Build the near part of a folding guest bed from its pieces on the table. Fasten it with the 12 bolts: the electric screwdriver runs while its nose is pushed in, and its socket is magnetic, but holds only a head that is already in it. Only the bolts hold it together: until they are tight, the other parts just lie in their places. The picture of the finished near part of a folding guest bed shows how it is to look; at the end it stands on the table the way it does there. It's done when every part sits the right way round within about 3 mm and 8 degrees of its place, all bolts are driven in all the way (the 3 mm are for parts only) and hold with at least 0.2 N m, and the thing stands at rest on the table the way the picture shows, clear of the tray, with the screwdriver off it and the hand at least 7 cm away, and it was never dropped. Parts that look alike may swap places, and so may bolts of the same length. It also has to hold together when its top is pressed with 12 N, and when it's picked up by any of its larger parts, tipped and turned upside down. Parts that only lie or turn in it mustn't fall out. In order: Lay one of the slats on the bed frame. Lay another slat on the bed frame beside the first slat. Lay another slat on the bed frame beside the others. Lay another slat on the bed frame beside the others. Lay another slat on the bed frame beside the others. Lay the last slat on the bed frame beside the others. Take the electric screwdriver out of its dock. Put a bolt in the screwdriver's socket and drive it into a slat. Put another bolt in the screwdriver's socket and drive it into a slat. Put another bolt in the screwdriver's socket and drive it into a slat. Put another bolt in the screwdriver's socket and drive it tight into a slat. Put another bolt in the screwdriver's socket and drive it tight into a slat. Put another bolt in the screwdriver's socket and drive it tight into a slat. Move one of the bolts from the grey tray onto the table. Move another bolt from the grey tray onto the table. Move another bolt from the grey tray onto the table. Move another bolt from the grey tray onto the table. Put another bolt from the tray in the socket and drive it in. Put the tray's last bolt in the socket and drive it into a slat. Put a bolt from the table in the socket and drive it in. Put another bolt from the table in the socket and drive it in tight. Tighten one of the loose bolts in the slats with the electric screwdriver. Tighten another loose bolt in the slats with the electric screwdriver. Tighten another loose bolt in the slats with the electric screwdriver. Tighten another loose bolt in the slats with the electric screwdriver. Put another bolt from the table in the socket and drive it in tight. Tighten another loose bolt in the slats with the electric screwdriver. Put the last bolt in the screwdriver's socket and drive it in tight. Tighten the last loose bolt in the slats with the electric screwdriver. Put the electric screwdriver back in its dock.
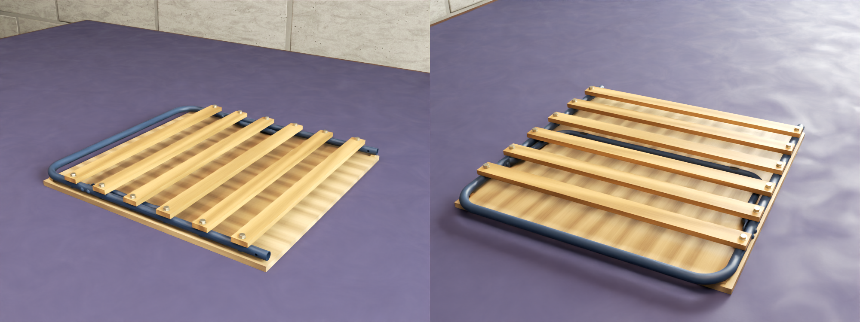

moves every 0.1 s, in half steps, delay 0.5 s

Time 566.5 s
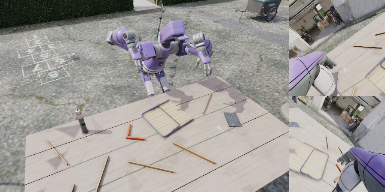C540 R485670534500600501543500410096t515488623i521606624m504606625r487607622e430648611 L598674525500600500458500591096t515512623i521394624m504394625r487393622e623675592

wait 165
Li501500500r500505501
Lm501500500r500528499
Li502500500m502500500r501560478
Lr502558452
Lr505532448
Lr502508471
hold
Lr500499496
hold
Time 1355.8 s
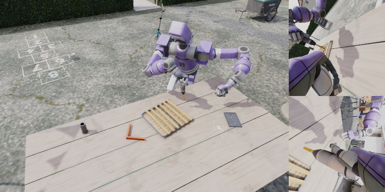C540 R572711517508562422596517523000t570593579i521539586m505539574r488543547e507717592 L645741531487590460595501470000t518460606i519447607m507457567r490459560e705683604

R503500501 L431518500481554525500
L428520492483554526500
L424524485486554527500
L423534481489552528500
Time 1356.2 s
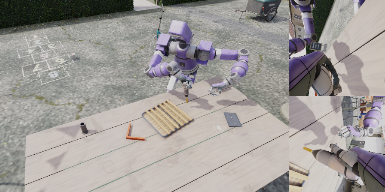C540 R578716516508562422596517523000t570593579i521539586m505539574r488543547e510719592 L631743535459579455575501434000t518460606i519447607m507457567r490459560e704686597

L421538478491550527500
L423546477492542521500
L432548477496530515500e422530420
L442544485498520510500
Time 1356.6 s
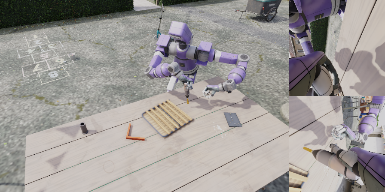C540 R579717516508562422596517523000t570593579i521539586m505539574r488543547e510719591 L615746535429563468542501409000t518460606i519447607m507457567r490459560e697692579

L451536490498510505500
L463530496
Ri500498494 L474524497
L485518501
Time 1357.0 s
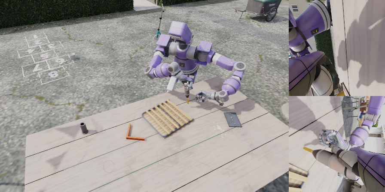C540 R578717516508562422596517523000t570593579i521539586m505539574r488543547e510720591 L598754531413548492510501400000t518460606i519447607m507457567r490459560e681699559

L491512500
hold
hold
hold
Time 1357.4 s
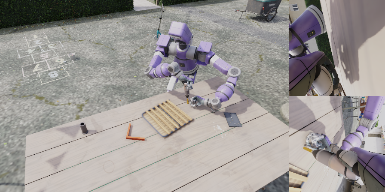C540 R579717516508562422596517523000t570593579i521539586m505539574r488543547e510720591 L589761530411545498502501400000t518460606i519447607m507457567r490459560e673703553

hold
hold
hold
hold
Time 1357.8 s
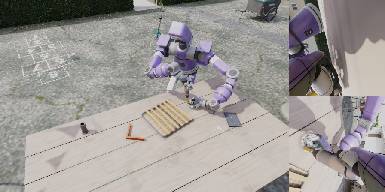C540 R579717516508562422596517523000t570593579i521539586m505539574r488543547e510720591 L587763530411545498503500400000t518460606i519447607m507457567r490459560e672704552

L500502500
hold
L500502500
L500502500
L501504502
hold
L500500500t501499500
hold
